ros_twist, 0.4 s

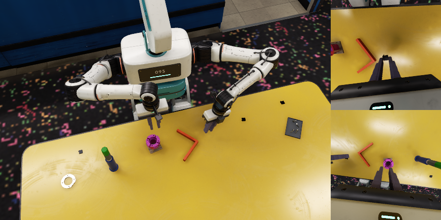R 387 -66 248, 0 0 -100, 8 -100 0, 22. L 355 205 64, 2 -22 -98, -28 93 -21, 20. Base. Camera 1045 -69 1379, -54 5 -84, 16 99 -5

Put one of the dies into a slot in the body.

right_twist: {linear: {x: -0.045, y: 0.066, z: -0.128}, angular: {x: 0.01, y: -0.01, z: 0.11}}
right_gripper: {position: 0.022}
left_twist: {linear: {x: 0.001, y: -0.156, z: 0.042}, angular: {x: -0.96, y: 0.30, z: 0.89}}
left_gripper: {position: 0.017}
cmd_vel: {linear: {x: 0.000, y: 0.000}, angular: {z: 0.000}}
